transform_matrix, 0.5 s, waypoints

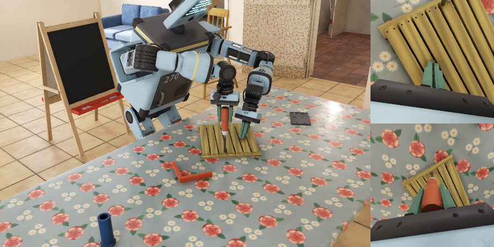R 532 -143 173, 0 1 -100, -86 -50 0, 34. L 513 8 30, 4 -42 -91, -100 -9 0, 3. Base. Camera 1413 -1212 810, -66 62 -43, 70 71 -4
right matrix: 0.504 -0.864 -0.003 0.532 -0.864 -0.504 0.006 -0.143 -0.007 0.000 -1.000 0.173; gripper: 0.034
left matrix: 0.083 -0.996 0.036 0.513 -0.902 -0.090 -0.423 0.008 0.424 0.002 -0.906 0.030; gripper: 0.003
base: 0.000 0.000 0.000

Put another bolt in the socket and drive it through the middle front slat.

right matrix: 0.504 -0.864 -0.006 0.533 -0.864 -0.504 0.016 -0.141 -0.017 -0.003 -1.000 0.203; gripper: 0.000
left matrix: 0.084 -0.996 0.036 0.514 -0.903 -0.092 -0.420 0.008 0.422 0.003 -0.907 0.030; gripper: 0.006
